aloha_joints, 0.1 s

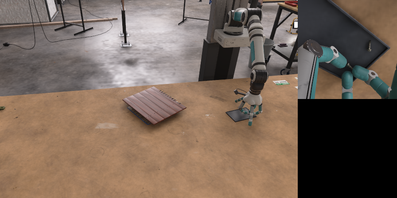R joints 13 67 61 0 52 -96, 728 -151 10, 0 0 -100, 11 99 0, 16, tips 0 -16 132, 113 -36 129, 9 13 132, -10 13 133, -113 -36 129. Torso joints 672. Base. Camera 1744 -885 864, -82 11 -56, 14 99 0
[0.223, 1.170, 1.063, -0.003, 0.908, -1.683, 0.10, 0.000, -0.016, 0.132, 0.113, -0.036, 0.129, 0.009, 0.013, 0.132, -0.010, 0.013, 0.133, -0.113, -0.036, 0.129, 0.672, 0.000, 0.000, 0.000]

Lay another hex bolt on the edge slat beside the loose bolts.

[0.225, 1.183, 1.063, -0.003, 0.891, -1.688, 0.10, 0.000, -0.016, 0.132, 0.113, -0.036, 0.129, 0.009, 0.014, 0.132, -0.009, 0.013, 0.133, -0.113, -0.037, 0.130, 0.672, 0.000, 0.000, 0.000]
